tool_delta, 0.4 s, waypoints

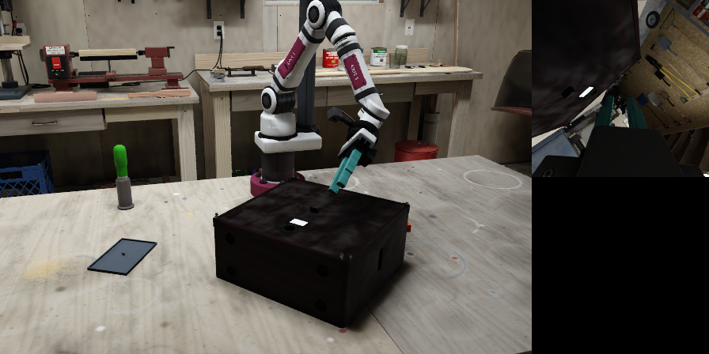R 145 342 896, -43 42 -80, 41 -69 -59, 20. Camera 553, 0 34 94, 100 0 0

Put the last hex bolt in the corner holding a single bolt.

R425478543527482565500
